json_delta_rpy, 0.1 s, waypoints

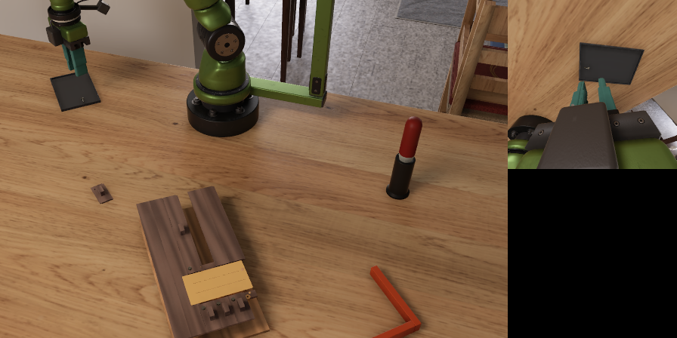R 38 -350 91, 0 0 -100, -53 -85 0, 24. Camera 1050 395 856, -70 -21 -68, -29 96 1

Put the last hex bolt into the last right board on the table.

{"arm": {"position": {"x": -0.1, "y": 0.6, "z": -6.5}, "rotation": {"roll": 0.0, "pitch": 0.0, "yaw": 8.8}}}
